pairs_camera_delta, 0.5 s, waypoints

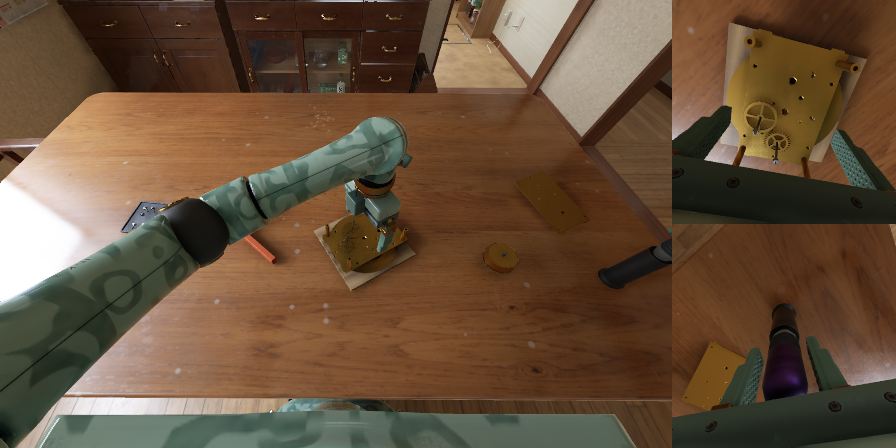R 599 32 443, 0 57 82, -36 76 -54, 48. L 64 2 556, 0 57 82, 50 71 -50, 110. Base. Head 0 55. Camera 533, 0 -57 -82

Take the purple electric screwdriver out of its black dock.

R: position x=+0 y=+7 z=+11 rotation rx=+0.4 ry=-0.2 rz=-0.5 | L: position x=+0 y=+0 z=+0 rotation rx=+0.2 ry=+0.2 rz=-0.1 | base forward=+0 left=+0 turn_left=+0.0
